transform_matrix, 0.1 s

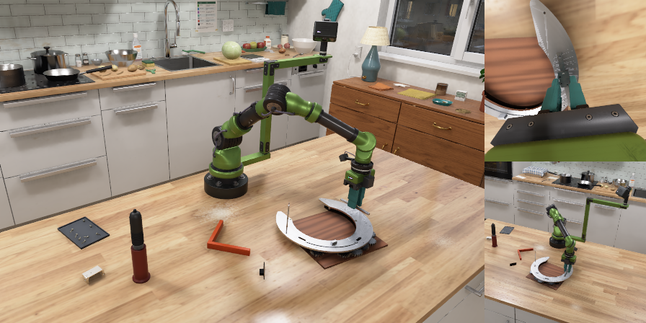R 432 222 71, 0 -1 -100, 2 100 -1, 20. Camera 1101 -796 747, -71 56 -42, 61 79 3
matrix: -1.000 0.016 -0.002 0.432 0.016 1.000 -0.010 0.222 0.002 -0.010 -1.000 0.071; gripper: 0.020

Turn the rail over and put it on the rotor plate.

matrix: -0.996 0.094 0.002 0.443 0.094 0.996 -0.003 0.214 -0.002 -0.003 -1.000 0.062; gripper: 0.000
